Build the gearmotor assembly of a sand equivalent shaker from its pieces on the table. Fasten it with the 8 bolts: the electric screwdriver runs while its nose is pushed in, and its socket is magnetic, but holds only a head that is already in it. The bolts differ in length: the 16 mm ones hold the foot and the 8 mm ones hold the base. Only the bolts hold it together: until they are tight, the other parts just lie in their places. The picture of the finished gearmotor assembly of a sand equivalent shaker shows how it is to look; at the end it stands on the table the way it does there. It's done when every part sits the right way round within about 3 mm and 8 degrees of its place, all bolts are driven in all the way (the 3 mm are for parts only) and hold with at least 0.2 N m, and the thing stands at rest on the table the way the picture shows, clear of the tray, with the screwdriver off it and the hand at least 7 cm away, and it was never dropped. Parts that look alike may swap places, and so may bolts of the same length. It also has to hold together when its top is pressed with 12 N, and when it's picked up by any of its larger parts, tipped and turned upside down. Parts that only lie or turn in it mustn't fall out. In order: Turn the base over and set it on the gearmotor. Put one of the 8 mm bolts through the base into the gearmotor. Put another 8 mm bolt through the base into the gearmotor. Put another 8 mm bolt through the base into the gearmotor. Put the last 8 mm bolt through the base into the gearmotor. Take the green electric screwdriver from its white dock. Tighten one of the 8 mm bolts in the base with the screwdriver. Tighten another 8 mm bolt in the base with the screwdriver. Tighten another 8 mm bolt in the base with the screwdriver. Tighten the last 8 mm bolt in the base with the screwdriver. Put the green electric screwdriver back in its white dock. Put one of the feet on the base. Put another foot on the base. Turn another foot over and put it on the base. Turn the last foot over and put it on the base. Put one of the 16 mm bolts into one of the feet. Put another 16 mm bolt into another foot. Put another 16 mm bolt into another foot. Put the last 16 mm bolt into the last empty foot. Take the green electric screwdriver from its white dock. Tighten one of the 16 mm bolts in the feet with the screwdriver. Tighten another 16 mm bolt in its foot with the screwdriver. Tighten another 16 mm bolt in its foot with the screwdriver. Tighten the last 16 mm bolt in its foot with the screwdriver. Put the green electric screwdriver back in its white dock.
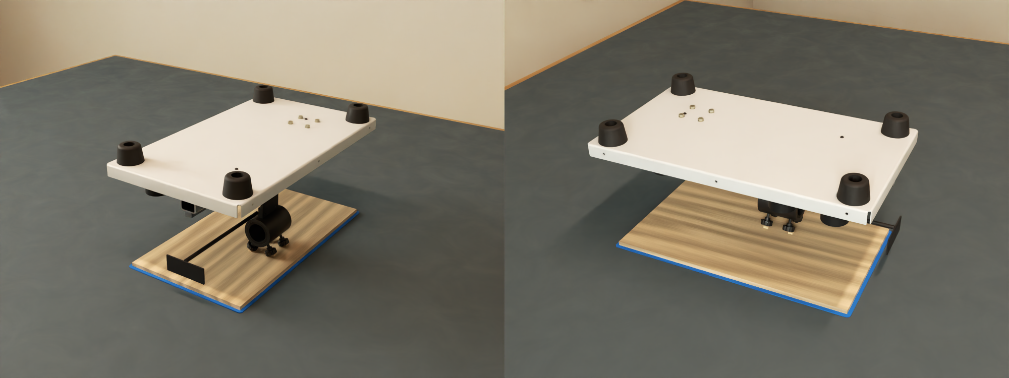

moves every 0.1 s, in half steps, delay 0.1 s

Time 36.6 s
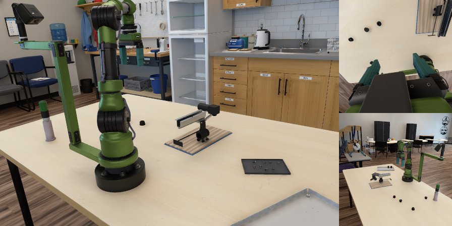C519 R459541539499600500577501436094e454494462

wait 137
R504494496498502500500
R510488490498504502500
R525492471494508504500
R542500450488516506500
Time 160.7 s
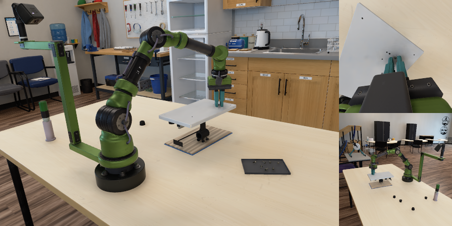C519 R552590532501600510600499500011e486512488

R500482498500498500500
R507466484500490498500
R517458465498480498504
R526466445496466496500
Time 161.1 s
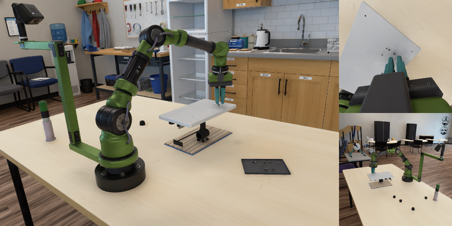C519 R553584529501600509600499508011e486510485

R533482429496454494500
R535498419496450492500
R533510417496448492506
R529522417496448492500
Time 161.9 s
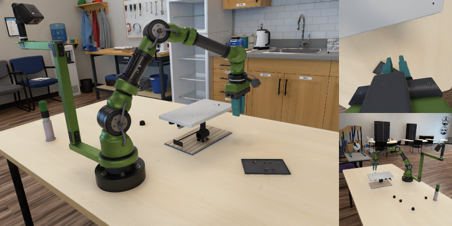C519 R566592494507600506567491574024e491506471

R523550421494450492503
R523552423492450492500
R523552423490450494500e529510465
R521548429490456494500e532512451
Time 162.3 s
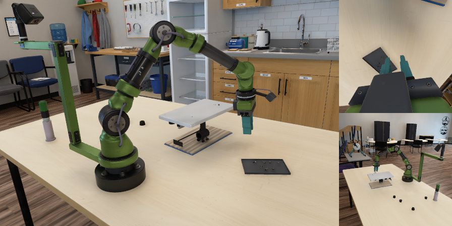C519 R571603477510599504533493594027e497508464

R520546437490460494500e534514433
R518548449490466496500e535520431
R515552459492474496500e534524443
R509544474496484498500
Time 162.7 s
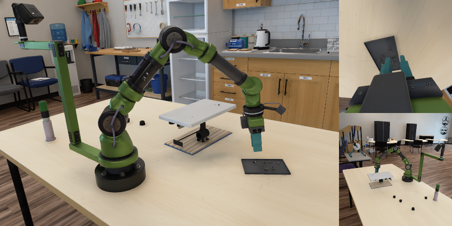C519 R575614465513599500508499600027e505513450

R502534488498492500500
R500524496
R500516500
R500508500
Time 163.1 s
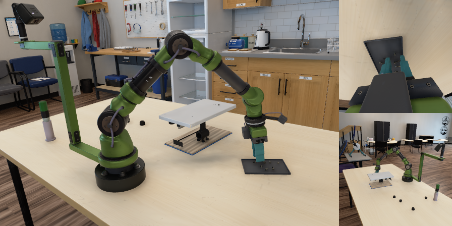C519 R575620463513599500504500600027e508515449

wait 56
R500500500500500500497
hold
hold
hold
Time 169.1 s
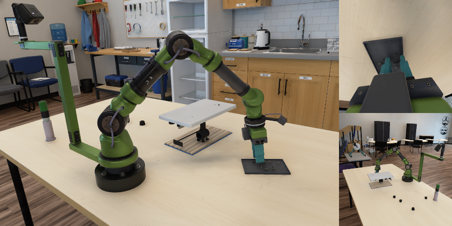C519 R575620463513599500504500600026e508515449

R500500500500500500497
R500500500500500500497
hold
R500500500500500500497
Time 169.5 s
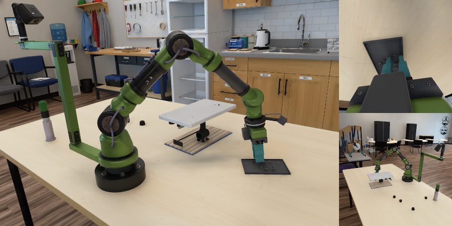C519 R575620463513599500504500600018e508515449

hold
R500500500500500500497
hold
R500500500500500500497
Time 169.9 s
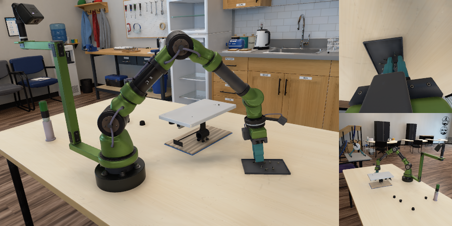C519 R575620463513599500504500600015e508515449

hold
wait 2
R500504500500498500500
R500508502
R500510502500498500503
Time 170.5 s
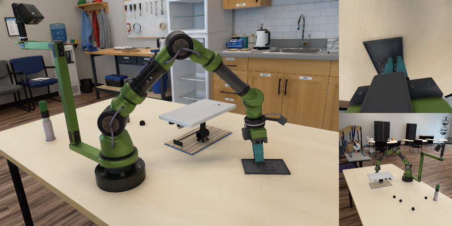C519 R575621463513599500504500600012e508516449

R500510500
R500510500
R500508500
R500506500500500500497
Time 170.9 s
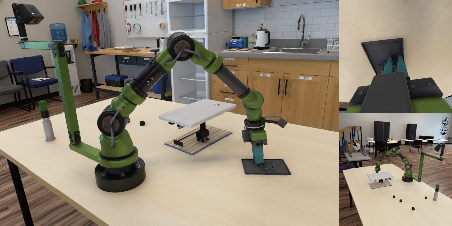C519 R575623463513599500503500600015e509517449

hold
R500504500
hold
R500504498500500498497
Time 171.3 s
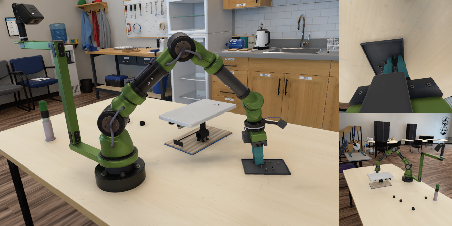C519 R575623463513599500503500600012e509517449

hold
R500504498500500500497
hold
hold
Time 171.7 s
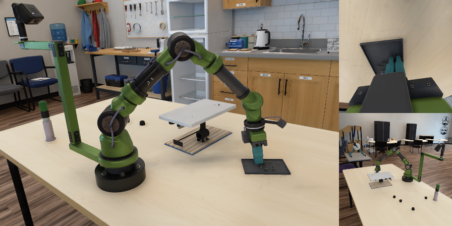C519 R575623463514599500503500600006e509516449

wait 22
R500498498
R498488498
R496472506502510502500
R491460518506528508500
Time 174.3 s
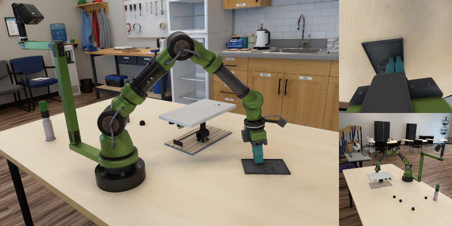C519 R574621464513599500506499600006e508515449

R487458528510540512500
R485464533511548516500
R483472533509550518500
R483476533509550518500
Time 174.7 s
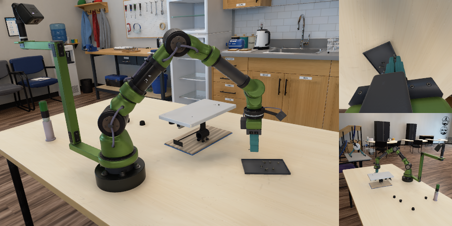C519 R571612471503600505540495592006e506513452

R483476533507550518500
R483478533505552518500
R483480533505552518500
R485480531503550520500
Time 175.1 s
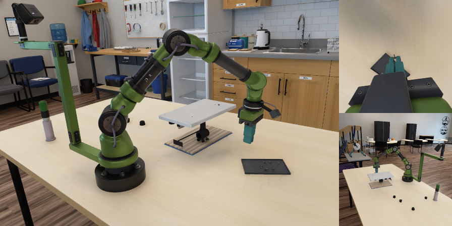C519 R568607478492599510572499569006e506513455

R483478533503550520500
R483480531501550520500
R483480531499548522500
R485480529499548524500
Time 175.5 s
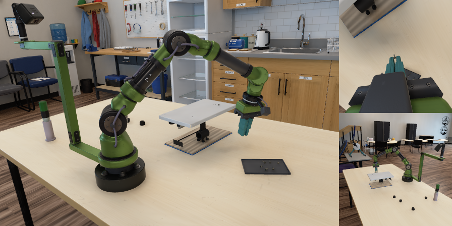C519 R565602485481597516592512537006e506514458

R485478529497548524500
R483478529495548524500
R483478531493548524500
R485478529493546526500
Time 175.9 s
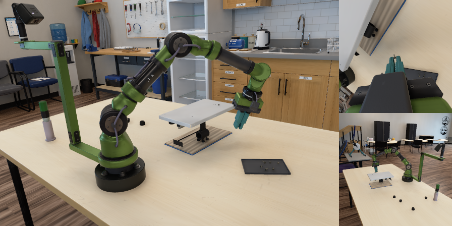C519 R562598491470593522595530501006e507516461

R485478527493546526500
R485476527491546526500
R485476529489546528500
R485476527489544528500
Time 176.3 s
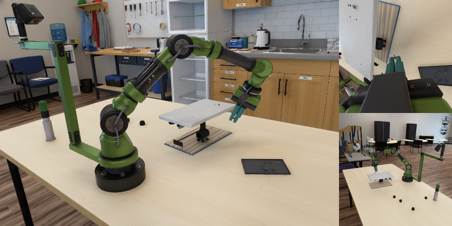C519 R558592497460587528581548466006e509518464

R487478525489544528500
R487478526487542530500
R487478526487542532500
R487478526487542532500
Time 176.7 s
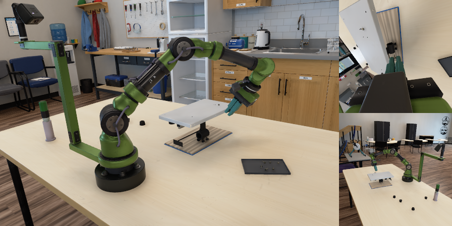C519 R555588502450580534552559439006e510520466

R487480528487540532500
R487480528487540532500
R487482528487540534500
R489482528487538536500
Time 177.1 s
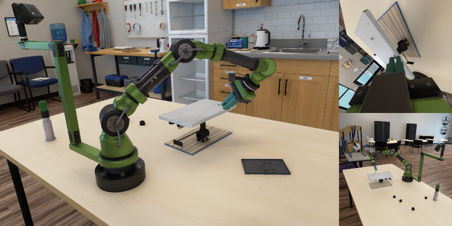C519 R552583508443570543515561422006e511522468

R489484528487536538500
R489486530487536538500
R491488530487534538500
R491488530489532540500
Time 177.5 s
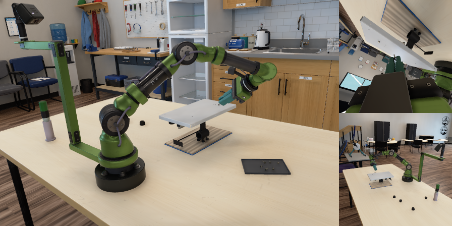C519 R550580515437557553476551417006e512525470

R491490532490532542500
R489494532492530544500
R491496532492528546500
R493498534492526546500
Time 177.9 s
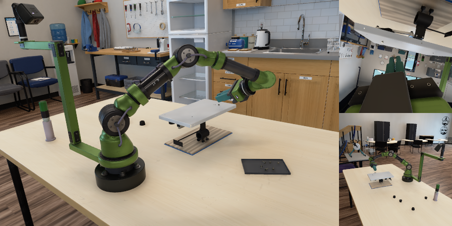C519 R548578522434539565443531424006e514528473

R493504534492524546500
R493508534494522548500e510522512
R495516530496518544500
R497524520497512534500e514524501
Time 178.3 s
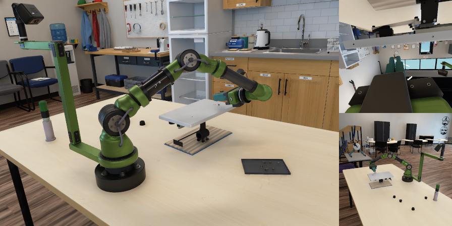C519 R546580529435519574425503434006e515533476

R496526512499506520500
R500520504498502508500
R500514502
hold
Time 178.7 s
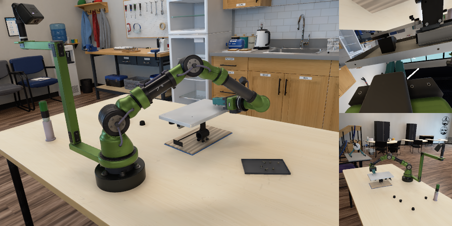C519 R546585530435513575424495435006e517536477

hold
hold
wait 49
R498500500502500500500
R498502500502500498500
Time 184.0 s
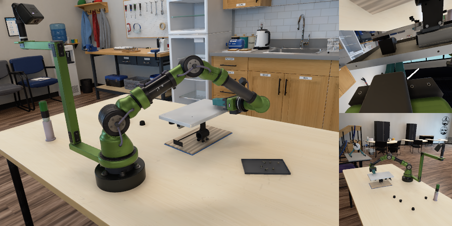C519 R546585531435514575424495435006e517536477

R500504500
R500504500
R500504500
R500506500
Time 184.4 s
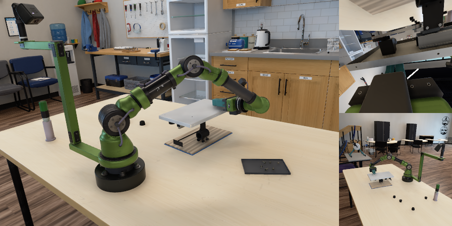C519 R546586530436514575424496435006e517536477

R500506500
R500504500
R500502500
hold
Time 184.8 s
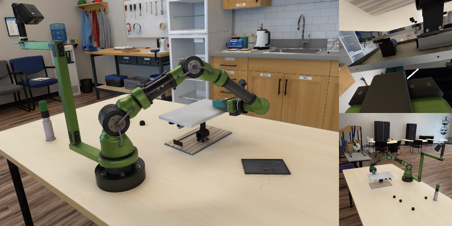C519 R546587531436514575424496435006e518537477

hold
hold
hold
hold
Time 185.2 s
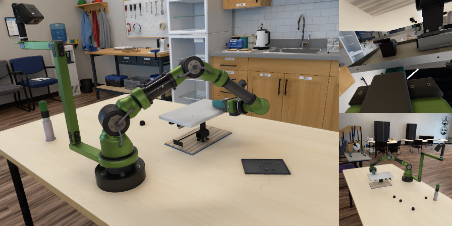C519 R546587531436514575424496435006e518537477

hold
hold
R500502500
hold
R500502500
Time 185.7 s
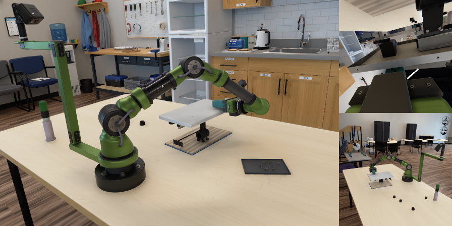C519 R546587531436514575424496435006e518537477

R500504500500500500505
hold
hold
hold
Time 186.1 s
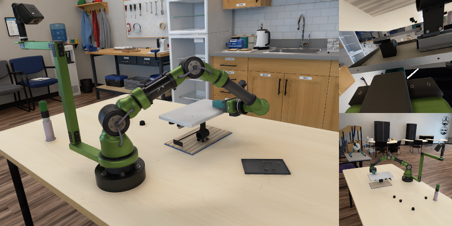C519 R545587531436513575424496435008e518537477

hold
hold
hold
hold
